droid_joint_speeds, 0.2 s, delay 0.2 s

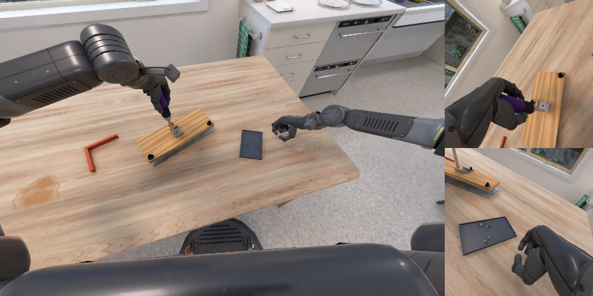R joints 96 65 -119 97 116 -25 -13, 482 -269 34, -13 28 -95, 87 49 2, 2, tips 17 35 106, 18 59 107, 6 43 74, -10 40 66, -22 39 60. L joints 99 47 -84 115 64 -82 57, 499 167 218, -3 10 -99, -99 15 4, 23, tips 15 -26 124, 24 -64 125, 7 -64 125, -10 -43 56, -22 -42 51. Torso joints 246. Base. Head -3 53. Camera 107 -5 560, 53 -4 -85, -6 -100 0

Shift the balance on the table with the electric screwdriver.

[0.00, 0.00, 0.00, 0.00, 0.00, 0.00, 0.00, 0.99, 0.000, 0.000, 0.000, 0.000, 0.000, 0.000, 0.000, 0.000, 0.000, 0.000, 0.000, 0.000, 0.000, 0.000, 0.000, 0.00, 0.00, 0.00, 0.00, 0.00, 0.00, 0.00, 0.92, 0.000, 0.000, 0.000, 0.000, 0.000, 0.000, 0.000, 0.000, 0.000, 0.000, 0.000, 0.000, 0.000, 0.000, 0.000, 0.000, 0.000, 0.000, 0.00, 0.00, 0.00]
